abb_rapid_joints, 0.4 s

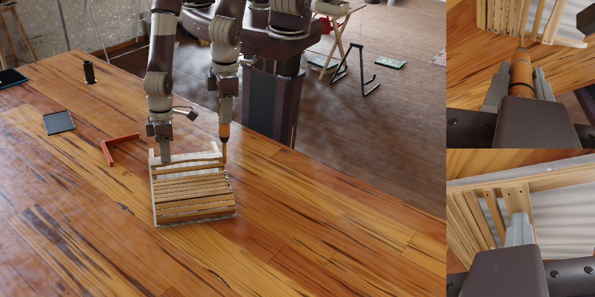R joints -32 58 40 49 6 26 63, 476 83 93, 9 12 -99, -60 -79 -15, 0. L joints 8 20 29 110 0 22 -44, 389 233 261, 1 0 -100, -59 -80 0, 30. Torso joints 830. Base. Camera 1099 860 825, -61 -54 -58, -67 75 0
T_ROB_R: MoveAbsJ [-31.8,58.2,39.8,48.6,6.5,25.9,62.8], vmax, fine, tool0;
T_ROB_R: g_MoveTo 0.0;
T_ROB_L: MoveAbsJ [7.6,19.7,28.7,109.6,0.2,21.7,-44.3], vmax, fine, tool0;
T_ROB_L: g_MoveTo 30.1;
Set_torso [830.5];
Set_base [0.0,0.0,0.0];

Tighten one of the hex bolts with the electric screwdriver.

T_ROB_R: MoveAbsJ [-31.8,58.6,39.8,48.4,6.4,25.7,62.8], vmax, fine, tool0;
T_ROB_R: g_MoveTo 0.4;
T_ROB_L: MoveAbsJ [7.8,22.0,30.0,108.5,0.3,19.0,-44.6], vmax, fine, tool0;
T_ROB_L: g_MoveTo 19.9;
Set_base [-0.1,0.2,0.0];
